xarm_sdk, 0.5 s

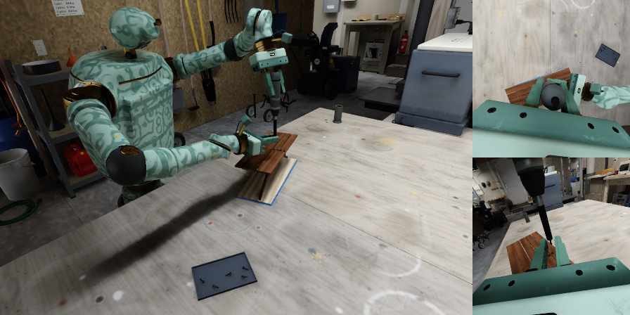R 607 6 190, 63 76 -16, 77 -64 1, 15. L 617 9 353, 31 -25 -92, -64 -77 0, 31. Base. Camera 782 -847 601, -30 82 -48, 95 31 -6
right.set_servo_cartesian([606.5, 5.9, 190.0, 176.4, -80.8, 53.8])
right.set_gripper_position(116)
left.set_servo_cartesian([617.2, 9.5, 353.3, -179.8, -23.7, -39.6])
left.set_gripper_position(241)
base.move(0.0, 0.0, 0.0)

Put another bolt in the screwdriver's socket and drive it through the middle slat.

right.set_servo_cartesian([606.2, 5.6, 189.0, 177.9, -80.7, 52.4])
right.set_gripper_position(93)
left.set_servo_cartesian([617.0, 9.4, 363.3, -179.8, -23.8, -39.6])
left.set_gripper_position(0)
